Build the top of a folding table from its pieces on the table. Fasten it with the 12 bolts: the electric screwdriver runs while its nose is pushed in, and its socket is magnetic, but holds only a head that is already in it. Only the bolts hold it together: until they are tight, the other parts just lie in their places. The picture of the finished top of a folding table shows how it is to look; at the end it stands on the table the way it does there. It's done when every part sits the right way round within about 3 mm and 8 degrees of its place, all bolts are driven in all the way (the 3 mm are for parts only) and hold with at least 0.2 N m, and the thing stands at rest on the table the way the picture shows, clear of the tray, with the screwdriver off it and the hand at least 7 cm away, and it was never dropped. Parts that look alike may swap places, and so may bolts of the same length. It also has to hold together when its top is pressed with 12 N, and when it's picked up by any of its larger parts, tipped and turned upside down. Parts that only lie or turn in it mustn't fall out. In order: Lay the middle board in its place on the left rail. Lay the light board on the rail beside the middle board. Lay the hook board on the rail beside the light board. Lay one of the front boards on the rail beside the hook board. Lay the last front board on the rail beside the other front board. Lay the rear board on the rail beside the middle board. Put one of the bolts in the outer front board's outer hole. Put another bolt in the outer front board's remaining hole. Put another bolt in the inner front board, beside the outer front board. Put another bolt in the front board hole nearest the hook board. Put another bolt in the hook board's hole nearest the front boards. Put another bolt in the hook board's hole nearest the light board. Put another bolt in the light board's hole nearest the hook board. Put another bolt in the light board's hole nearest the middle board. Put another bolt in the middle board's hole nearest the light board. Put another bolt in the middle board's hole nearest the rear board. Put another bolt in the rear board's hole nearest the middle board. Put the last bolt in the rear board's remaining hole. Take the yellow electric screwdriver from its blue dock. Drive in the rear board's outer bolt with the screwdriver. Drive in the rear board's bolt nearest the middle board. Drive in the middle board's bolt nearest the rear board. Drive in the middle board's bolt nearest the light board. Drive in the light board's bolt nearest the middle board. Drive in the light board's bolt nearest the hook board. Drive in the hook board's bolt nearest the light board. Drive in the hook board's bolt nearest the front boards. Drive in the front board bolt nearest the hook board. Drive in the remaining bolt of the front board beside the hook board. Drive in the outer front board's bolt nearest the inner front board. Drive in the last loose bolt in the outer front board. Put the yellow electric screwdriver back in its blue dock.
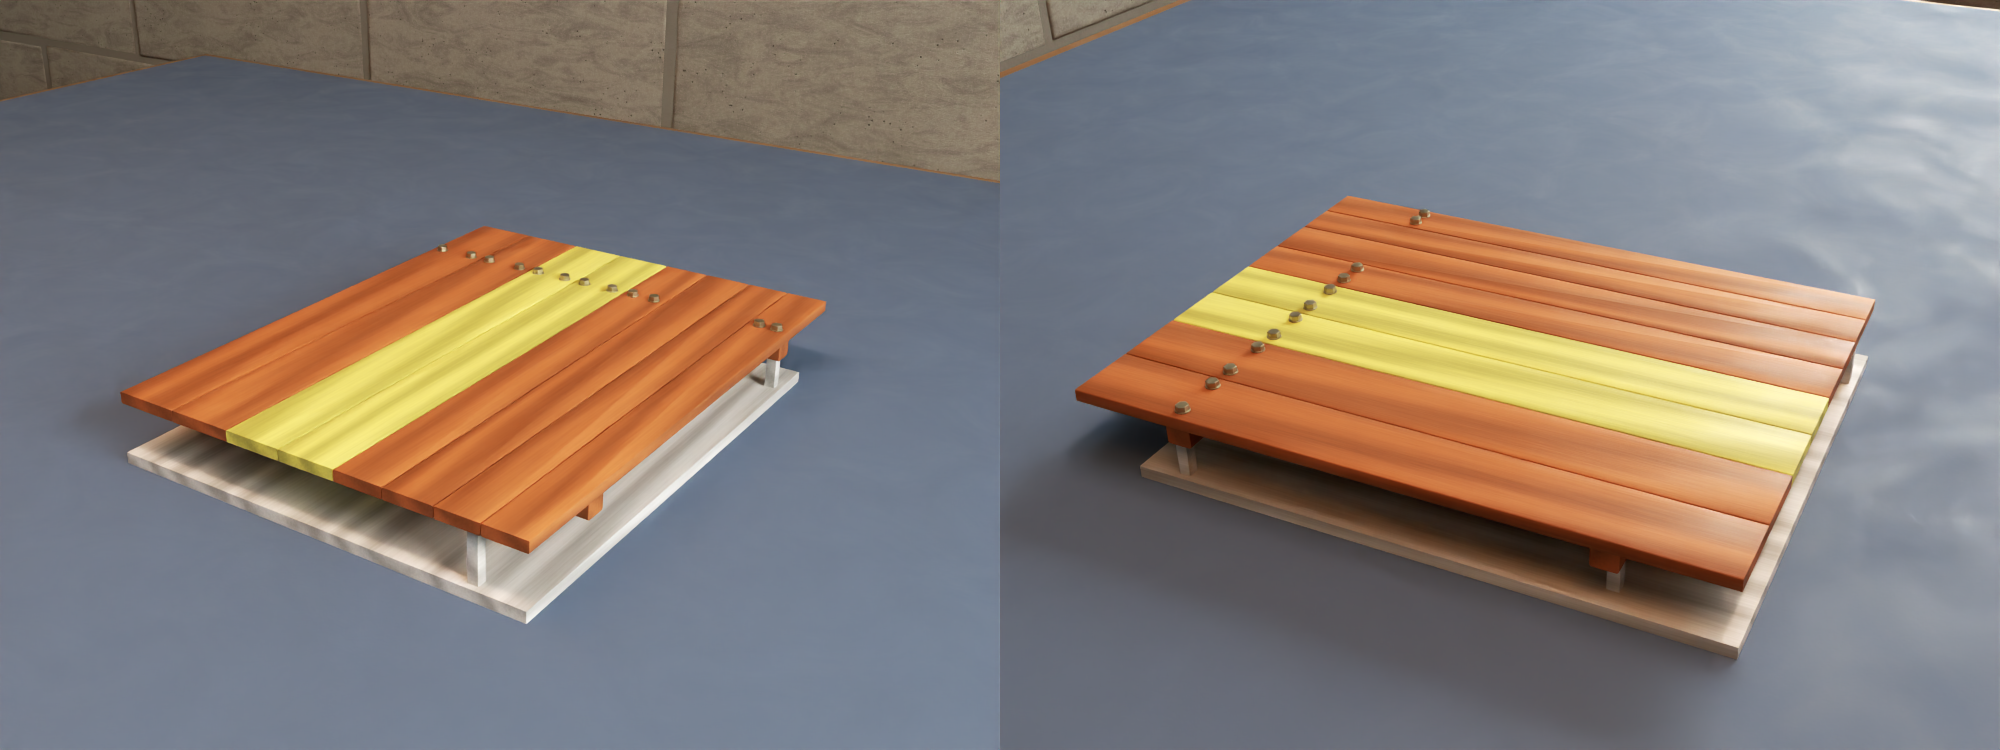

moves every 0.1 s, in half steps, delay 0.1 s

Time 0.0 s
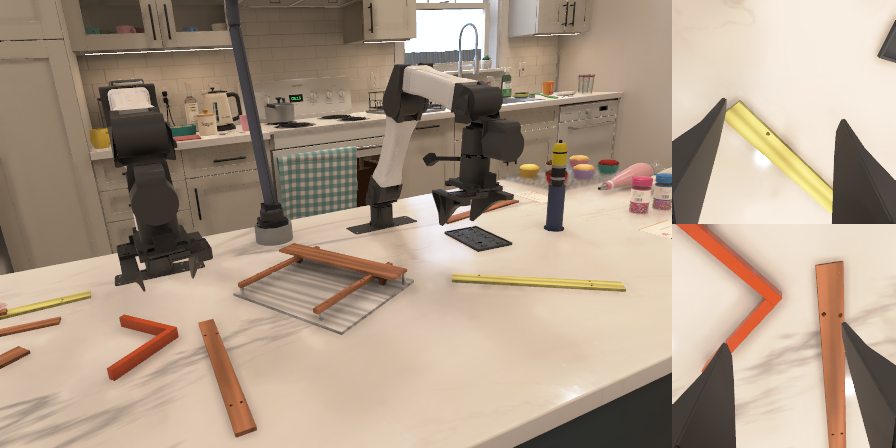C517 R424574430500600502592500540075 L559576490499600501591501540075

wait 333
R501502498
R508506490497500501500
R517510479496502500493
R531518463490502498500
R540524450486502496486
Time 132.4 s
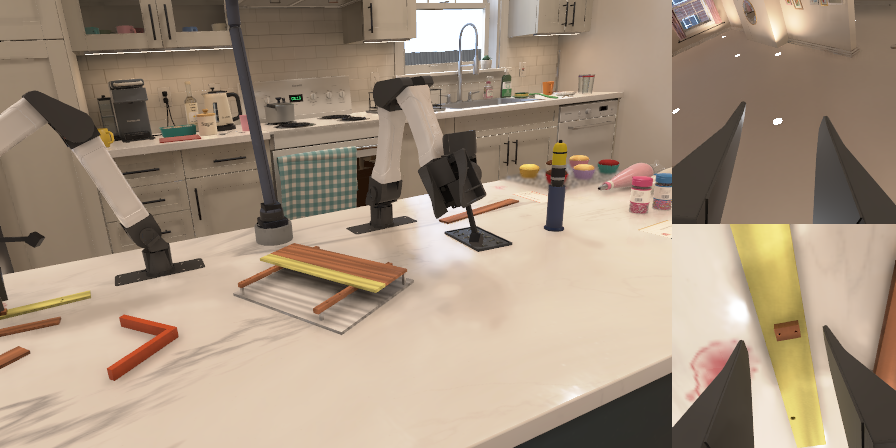C517 R321593463492600498542502409052 L546556453452490413582460460051

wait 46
R499506502
R500506500500500500500
R498510504
R498518504502500501500
R500522500
R497524501
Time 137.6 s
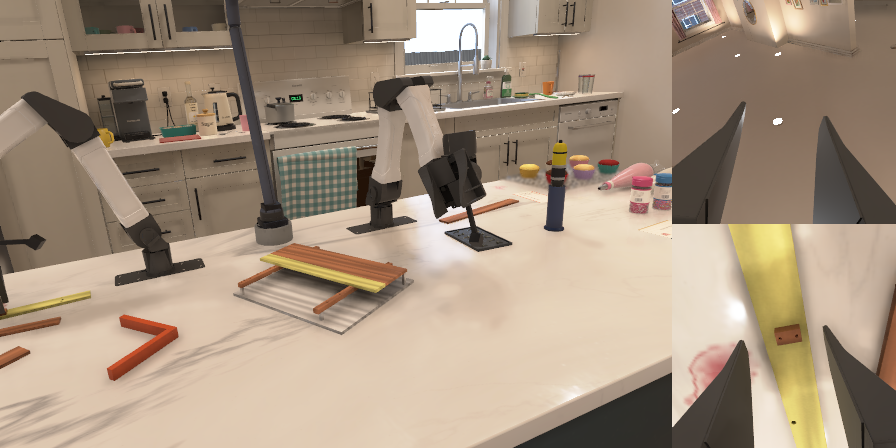C517 R321595463491600498542502409052 L546556453452490413582460460051

R496520500
R498516499
R500512500503500499500
hold
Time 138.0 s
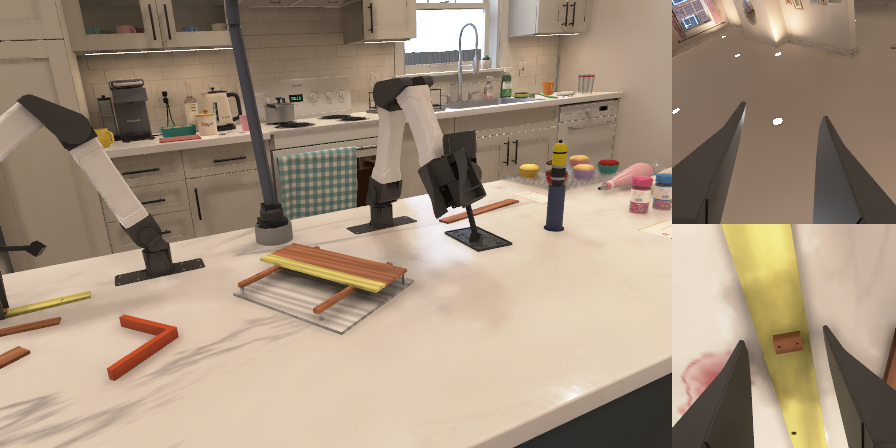C517 R320597462491600498542502409052 L546556453452490413582460460051

hold
hold
R500502500500500500474
hold
hold
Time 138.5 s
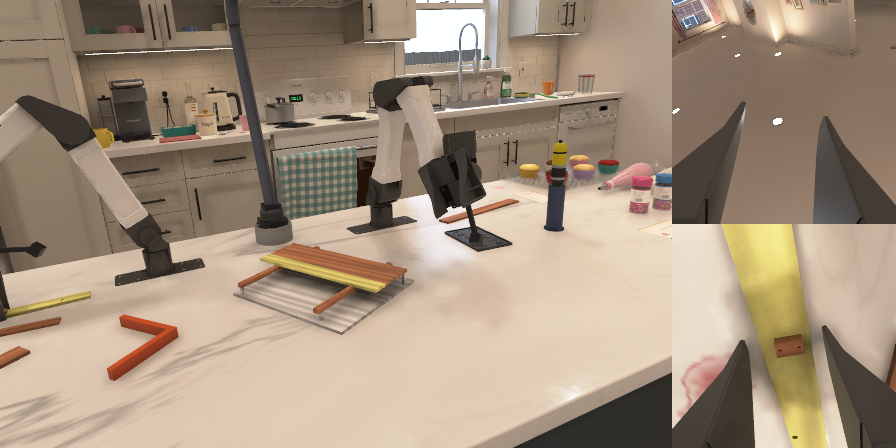C517 R321598463492600499542502409041 L546557453452490413582460460051

hold
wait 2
R500502500502500501490
hold
R497502501
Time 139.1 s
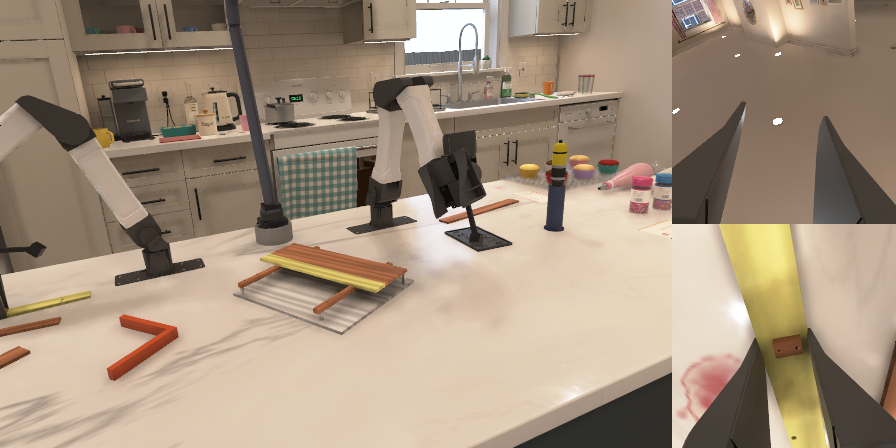C517 R321598463492600499542502409031 L546557453452490413582460460051

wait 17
R497492501499500502500 L492500499500502500500
R497478503 L482500497500506500500
R500464496497500503500 L464498494500510500500
R503452488495500502500 L445498492500514500500
R509450473493500501500 L424498494500520500500
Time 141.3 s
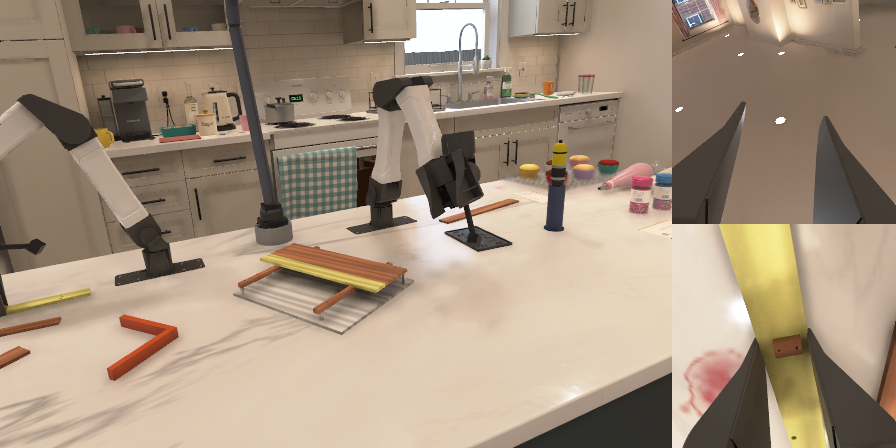C517 R321595462492600498542502409031 L542556453450490414581460457051

R519454454491498501500 L412498498498524499500
R534466434486496498500 L404498501499524497500
R545478419482496497500 L398498505501526498500
R557486411480498496500 L395498513500526500500
